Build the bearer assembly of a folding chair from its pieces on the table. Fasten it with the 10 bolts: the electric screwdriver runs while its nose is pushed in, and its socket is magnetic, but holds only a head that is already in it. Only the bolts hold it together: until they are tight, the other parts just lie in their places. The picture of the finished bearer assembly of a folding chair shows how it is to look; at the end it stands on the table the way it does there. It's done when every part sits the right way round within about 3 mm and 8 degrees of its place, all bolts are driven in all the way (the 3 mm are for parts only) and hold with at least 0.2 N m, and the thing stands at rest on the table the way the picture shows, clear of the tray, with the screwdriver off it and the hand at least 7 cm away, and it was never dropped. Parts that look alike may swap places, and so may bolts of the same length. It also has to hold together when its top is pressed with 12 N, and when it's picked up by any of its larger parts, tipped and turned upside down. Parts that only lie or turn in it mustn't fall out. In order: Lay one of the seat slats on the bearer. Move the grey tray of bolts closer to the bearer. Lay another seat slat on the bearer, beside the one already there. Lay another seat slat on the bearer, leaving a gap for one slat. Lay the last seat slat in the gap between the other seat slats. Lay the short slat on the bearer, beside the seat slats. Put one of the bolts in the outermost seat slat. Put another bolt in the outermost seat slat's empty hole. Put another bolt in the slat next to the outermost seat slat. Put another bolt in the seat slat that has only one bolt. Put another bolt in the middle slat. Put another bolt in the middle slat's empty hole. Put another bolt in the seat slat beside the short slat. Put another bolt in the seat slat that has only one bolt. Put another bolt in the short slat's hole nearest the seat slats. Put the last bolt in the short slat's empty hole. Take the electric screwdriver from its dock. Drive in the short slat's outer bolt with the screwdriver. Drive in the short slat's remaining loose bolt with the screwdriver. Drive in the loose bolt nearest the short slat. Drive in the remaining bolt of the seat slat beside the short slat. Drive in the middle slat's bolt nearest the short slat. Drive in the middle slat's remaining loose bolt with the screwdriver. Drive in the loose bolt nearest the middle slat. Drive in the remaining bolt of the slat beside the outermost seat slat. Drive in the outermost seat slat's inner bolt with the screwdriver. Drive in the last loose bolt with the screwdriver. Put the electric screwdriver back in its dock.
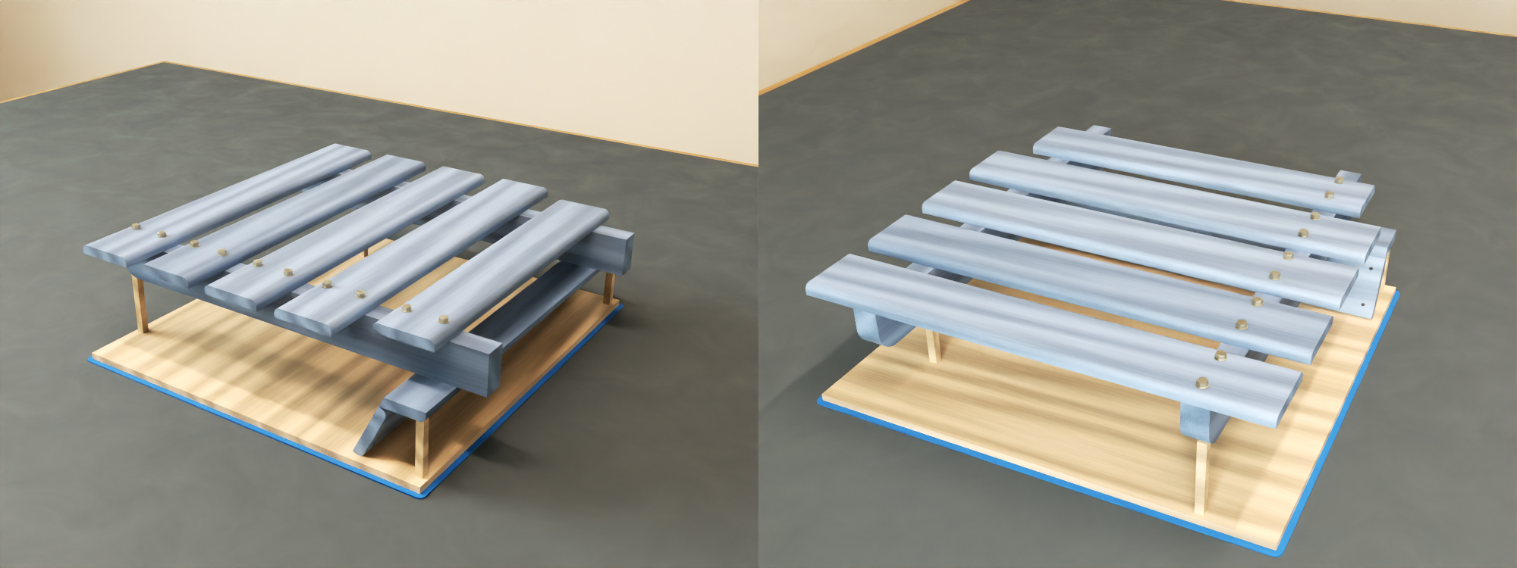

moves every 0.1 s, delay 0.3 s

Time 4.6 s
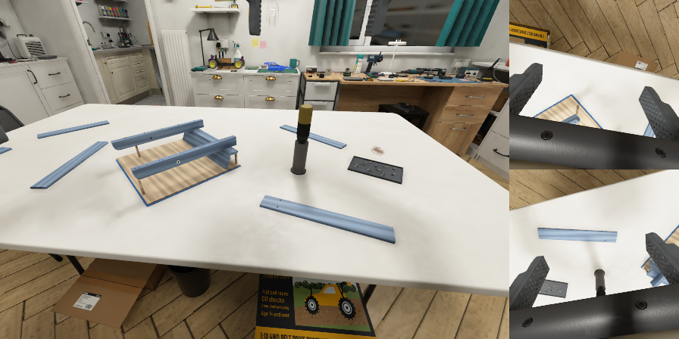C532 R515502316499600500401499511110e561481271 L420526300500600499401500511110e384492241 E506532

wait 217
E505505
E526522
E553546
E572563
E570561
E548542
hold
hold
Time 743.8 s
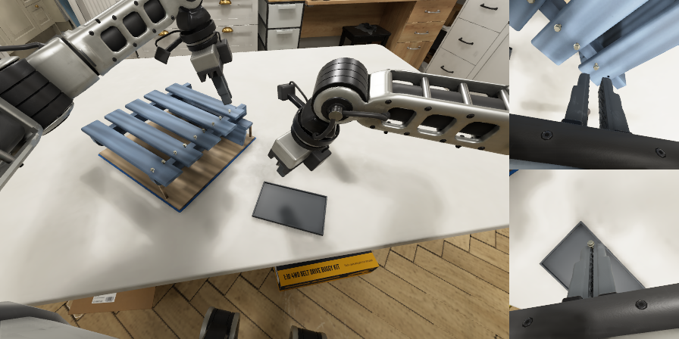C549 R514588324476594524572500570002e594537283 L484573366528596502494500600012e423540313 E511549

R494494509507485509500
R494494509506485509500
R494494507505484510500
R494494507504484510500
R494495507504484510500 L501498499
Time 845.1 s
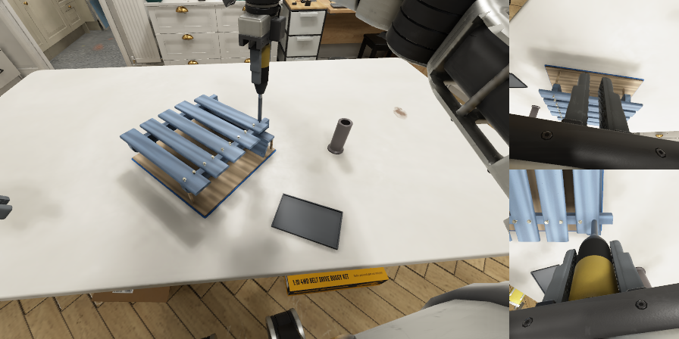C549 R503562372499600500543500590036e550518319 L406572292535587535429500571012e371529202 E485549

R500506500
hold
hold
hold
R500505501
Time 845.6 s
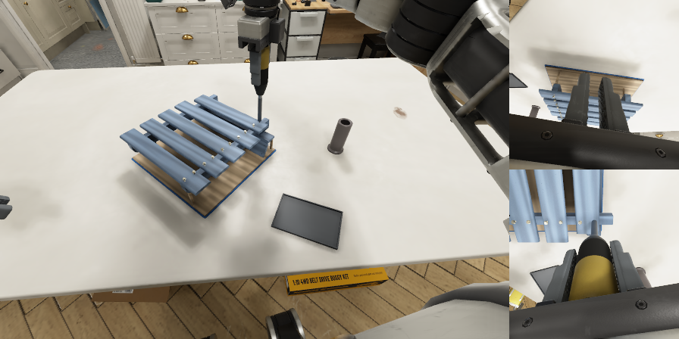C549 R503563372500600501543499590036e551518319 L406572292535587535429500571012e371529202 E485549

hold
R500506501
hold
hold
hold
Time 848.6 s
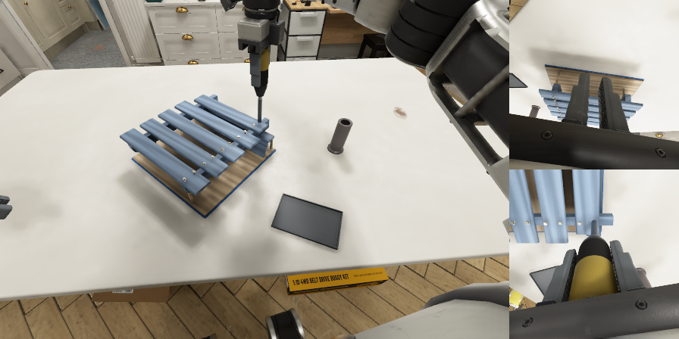C549 R503563372500600501543500590036e551519319 L406572292535587535429500571012e371529202 E485549

hold
hold
hold
hold
hold
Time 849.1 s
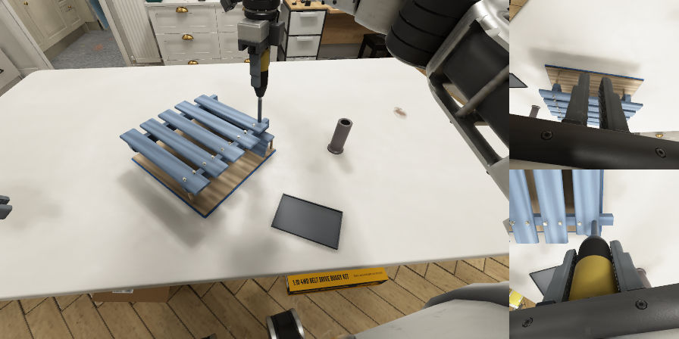C549 R503564372500600501543499590036e551519319 L406572292535587535429500571012e371529202 E485549

R501506500
hold
hold
hold
hold
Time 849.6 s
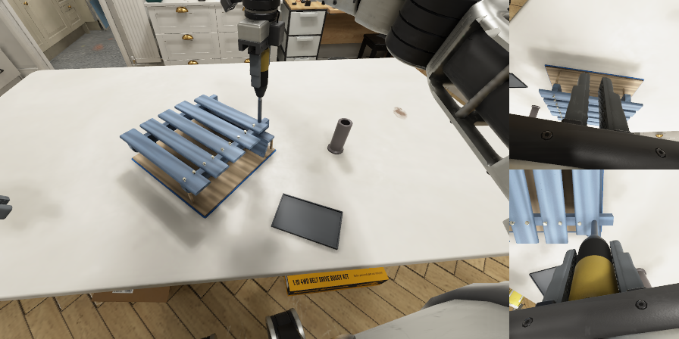C549 R503564372500600501543499590036e551519319 L406572292535587535429500571012e371529202 E485549

hold
hold
R500506500
hold
hold
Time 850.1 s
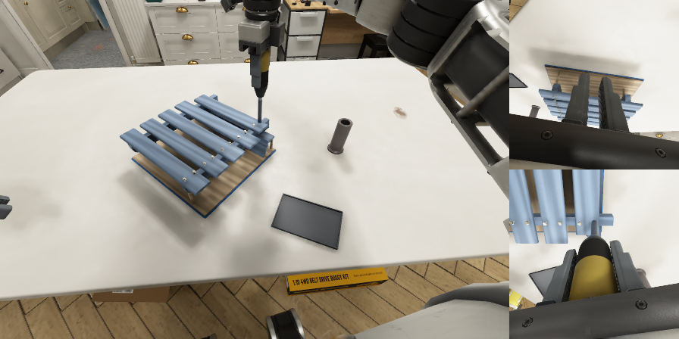C549 R503564372499600501543499590036e551519319 L406572292535587535429500571012e371529202 E485549

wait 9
R500504500
R500501500
R500499500
R500499500
R500500500
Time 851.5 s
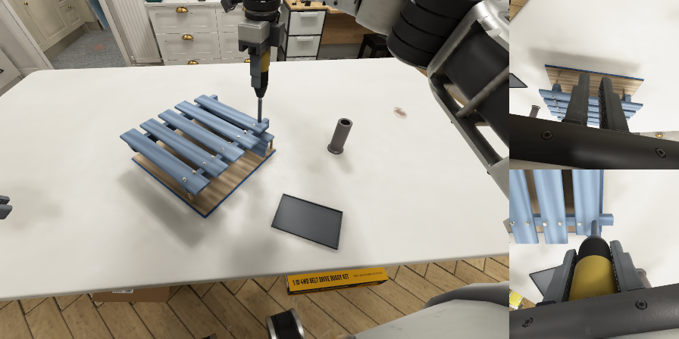C549 R503564372500600501543499590036e551519319 L406572292535587535429500571012e371529202 E485549

R500500500
hold
hold
hold
hold
hold
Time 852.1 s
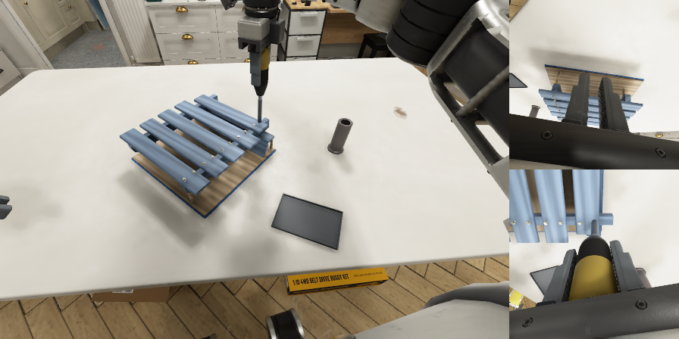C549 R503563372500600501543499590036e551518319 L406572291535587535429500571012e371529202 E485549

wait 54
R500498500
R500492500
R498487498
R493488490
R489496484
R491503488
R495505494
R498506497
R499505499
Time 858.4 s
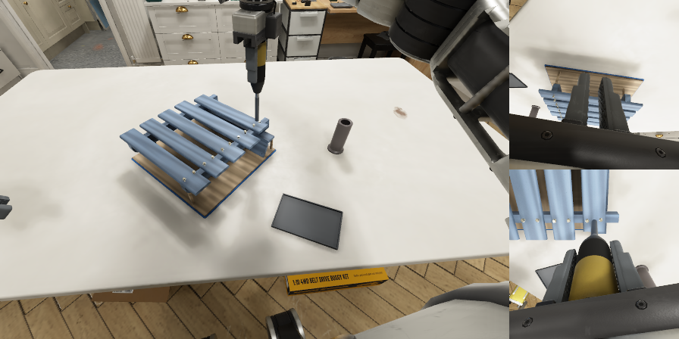C549 R500560368500600501543499590036e551517318 L406572291535587535429500571012e371529202 E485549

hold
R499504501
R499504500
hold
R499504499
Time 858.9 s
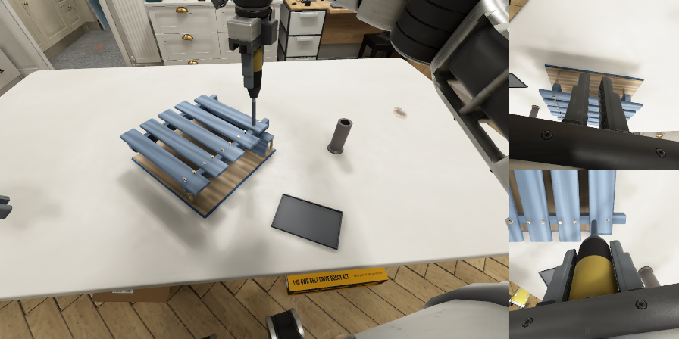C549 R499562367500600501543499590036e552518319 L406572292535587535429500571012e371529202 E485549

R500502498
hold
R501502499
R501502500
hold
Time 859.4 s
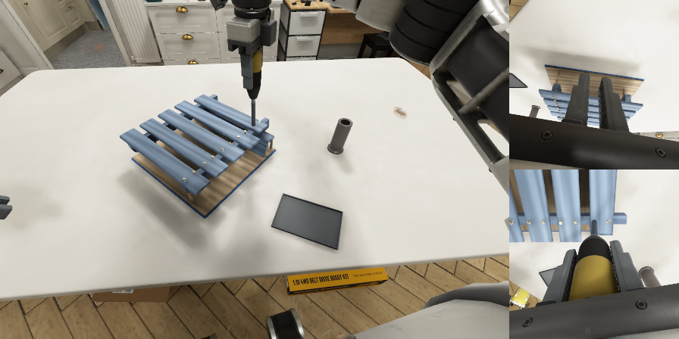C549 R499562367500600501543499590036e552518319 L406572291535587535429500571012e371529202 E485549

hold
R500503501
R500505500
R500506500
R501506500
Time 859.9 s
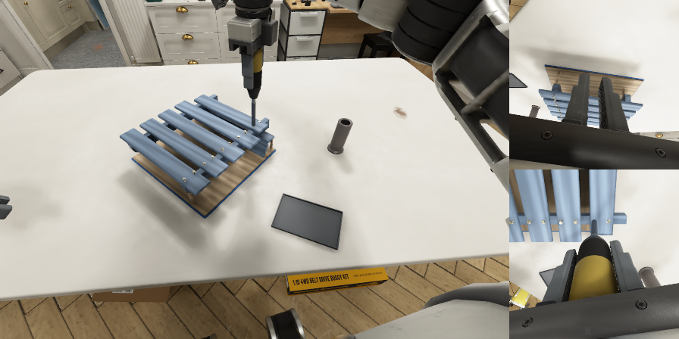C549 R499562367500600501543499590036e552518319 L406572291535587535429500571012e371529202 E485549

R501507500
hold
R500506500
hold
hold
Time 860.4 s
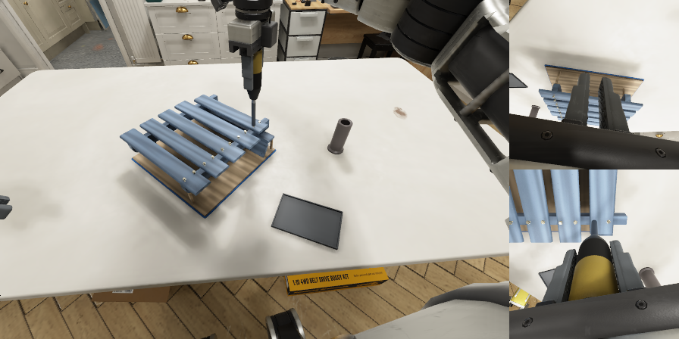C549 R499563367500600501543499590036e552518319 L406572292535587535429500571012e371529202 E485549

hold
hold
hold
hold
hold
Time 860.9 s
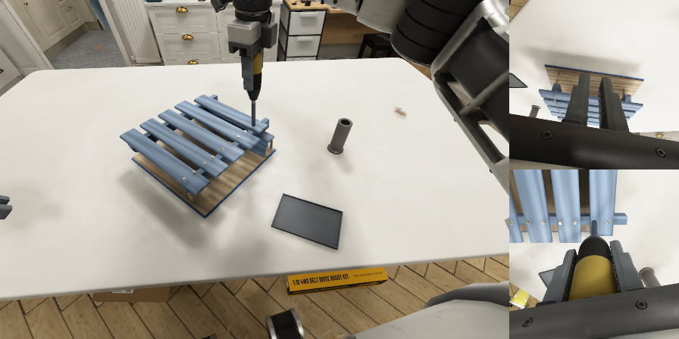C549 R499563367500600501543499590036e552518319 L406572292535587535429500571012e371529202 E485549

hold
R500506501
hold
hold
hold
